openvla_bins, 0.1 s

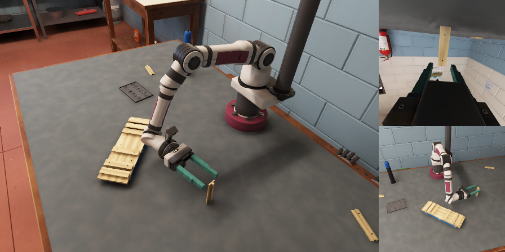R 51 151 731, 72 48 -50, 69 -46 56, 46. Camera 685, 4 -75 -66

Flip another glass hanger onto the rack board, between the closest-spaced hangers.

129 128 127 128 129 129 146
